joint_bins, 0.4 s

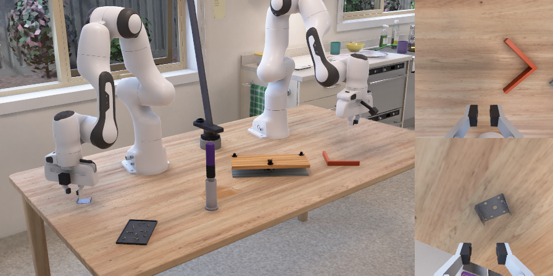R joints -63 14 -6 154 7 12 -20, 191 -744 56, 0 0 -100, 83 56 0, 34. L joints -18 0 13 148 0 32 -5, 499 399 160, 0 0 -100, 0 -100 0, 16. Camera 1763 -1279 768, -77 55 -31, 59 81 -2

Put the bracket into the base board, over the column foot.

105 135 142 137 117 111 66 50 128 128 128 128 128 128 128 51
